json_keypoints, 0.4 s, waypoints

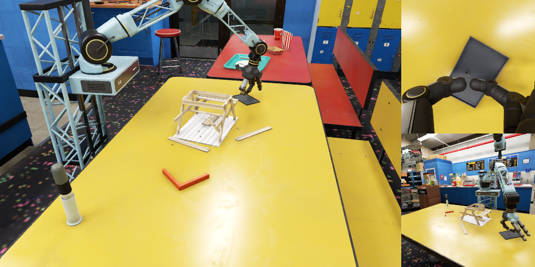R 748 379 41, -17 0 -98, 46 89 -8, 5, tips 0 -15 158, 30 125 157, 0 13 160, -30 125 157. Base. Camera 729 -1325 729, -13 86 -49, 99 14 -1
{"arm": {"points": [769.1, 378.4, 159.0, 742.5, 367.6, 41.8, 753.8, 389.5, 39.9], "thumb": [0.0, -15.0, 157.8], "index": [30.3, 124.7, 156.8], "middle": [0.0, 12.9, 160.3], "ring": [-30.3, 124.6, 156.7]}, "base": [0.0, 0.0, 0.000]}

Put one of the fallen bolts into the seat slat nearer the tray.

{"arm": {"points": [765.6, 380.3, 161.4, 734.0, 371.5, 45.3, 754.7, 384.6, 41.3], "thumb": [0.0, -15.4, 158.0], "index": [30.3, 124.6, 157.6], "middle": [0.0, 12.7, 160.6], "ring": [-30.3, 124.7, 156.7]}, "base": [0.0, 0.1, 0.000]}
